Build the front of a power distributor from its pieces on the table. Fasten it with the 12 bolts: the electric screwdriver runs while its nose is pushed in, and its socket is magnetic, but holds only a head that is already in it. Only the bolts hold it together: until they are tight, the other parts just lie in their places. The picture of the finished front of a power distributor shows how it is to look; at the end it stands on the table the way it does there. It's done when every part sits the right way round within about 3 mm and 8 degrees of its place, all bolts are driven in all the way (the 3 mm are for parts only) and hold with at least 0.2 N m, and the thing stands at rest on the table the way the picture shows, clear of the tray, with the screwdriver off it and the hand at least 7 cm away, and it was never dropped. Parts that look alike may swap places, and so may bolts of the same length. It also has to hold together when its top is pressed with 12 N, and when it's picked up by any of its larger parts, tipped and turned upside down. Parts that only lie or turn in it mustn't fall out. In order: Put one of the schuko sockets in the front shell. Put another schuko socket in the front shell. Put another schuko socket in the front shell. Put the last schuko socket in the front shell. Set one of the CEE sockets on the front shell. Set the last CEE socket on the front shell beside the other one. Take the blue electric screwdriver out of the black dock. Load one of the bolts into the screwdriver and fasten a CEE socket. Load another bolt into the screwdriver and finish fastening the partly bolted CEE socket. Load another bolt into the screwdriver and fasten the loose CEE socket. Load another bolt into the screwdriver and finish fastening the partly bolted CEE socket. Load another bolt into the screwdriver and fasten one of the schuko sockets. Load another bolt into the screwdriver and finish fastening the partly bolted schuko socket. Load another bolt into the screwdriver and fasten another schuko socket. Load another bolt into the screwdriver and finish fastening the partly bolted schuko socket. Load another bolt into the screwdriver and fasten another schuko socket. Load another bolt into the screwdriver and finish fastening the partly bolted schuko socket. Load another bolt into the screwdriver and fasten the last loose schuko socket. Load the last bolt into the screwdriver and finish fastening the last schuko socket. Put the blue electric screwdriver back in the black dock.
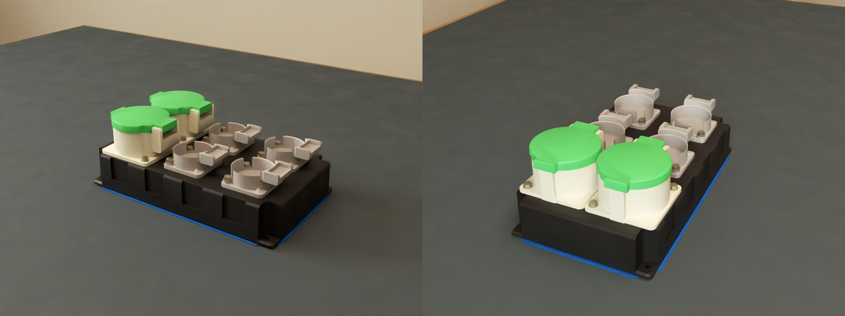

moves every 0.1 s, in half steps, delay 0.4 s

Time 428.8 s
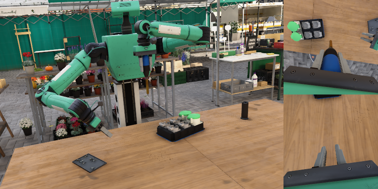C515 R446626525557581515550481416021e350580584 L502549556501600499406500466036e583511600

R440524474491488530500 L574544560
R470528487497494515500 L564566549
R491524496 L552582540
R499516503 L539592533e537550541
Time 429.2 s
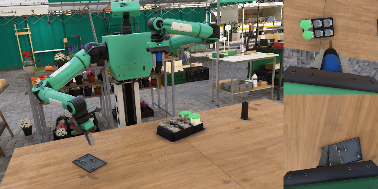C515 R424632515514599504570492429009e349572578 L520548570501600499406500466036e600511614

Re508510502 L529596527
L523598526501500502500e523550533
R502502504 L522602524
L521586518
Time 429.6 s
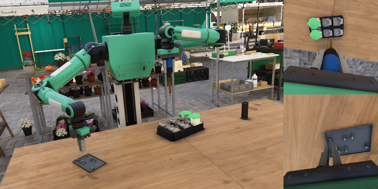C515 R415637511500600501575500434009e350572577 L533561580501600499406500466036e612520626

L519574517
L511556512e504542516
L504540507
L499522503
